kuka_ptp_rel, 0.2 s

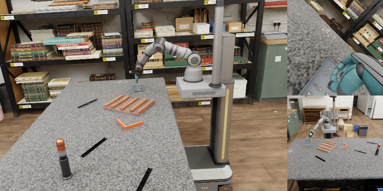R joints 4 59 -35 87 -3 17 71, 500 -328 66, 10 2 -99, 11 -99 -1, 0, tips 15 33 90, 16 44 92, 5 37 58. Torso joints 572. Base. Camera 407 1732 743, 2 -93 -36, -100 0 -6

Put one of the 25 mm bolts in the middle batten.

SET_base({forward -2.4, left -20.6, turn_left 0.03})
